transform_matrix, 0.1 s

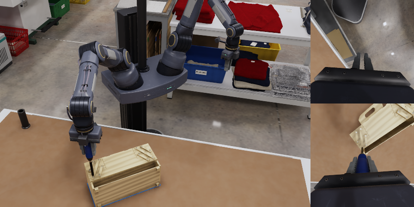R 522 -567 308, 0 0 -100, 62 79 0, 30. L 345 329 313, 0 -1 -100, -26 97 -1, 11. Base. Camera 1339 -798 1186, -66 43 -62, 54 84 2
right matrix: -0.786 0.618 -0.003 0.522 0.618 0.786 0.004 -0.567 0.005 0.001 -1.000 0.308; gripper: 0.030
left matrix: -0.965 -0.261 -0.004 0.345 -0.261 0.965 -0.011 0.329 0.007 -0.009 -1.000 0.313; gripper: 0.011
base: 0.000 0.000 0.000

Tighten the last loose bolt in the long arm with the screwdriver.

right matrix: -0.786 0.619 -0.002 0.523 0.619 0.786 0.003 -0.567 0.004 0.001 -1.000 0.305; gripper: 0.000
left matrix: -0.965 -0.261 -0.004 0.345 -0.261 0.965 -0.011 0.330 0.007 -0.009 -1.000 0.312
